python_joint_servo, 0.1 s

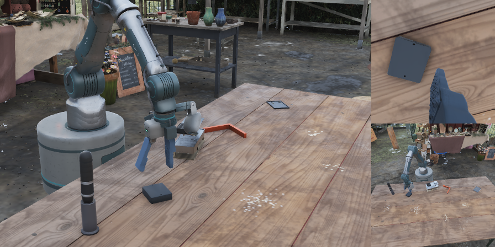R joints 24 30 104 5 46 5, 529 -206 98, 3 6 -100, 54 84 6, 83. Torso joints 77. Base. Camera 1200 -1309 703, -45 82 -34, 87 49 1
arm.servo_j([0.422, 0.518, 1.810, 0.089, 0.808, 0.092])
arm.gripper.move(0.083)
torso.move(0.077)
base.move(0.000, 0.000, 0.000)

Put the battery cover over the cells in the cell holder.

arm.servo_j([0.435, 0.581, 1.794, 0.074, 0.754, 0.122])
arm.gripper.move(0.081)
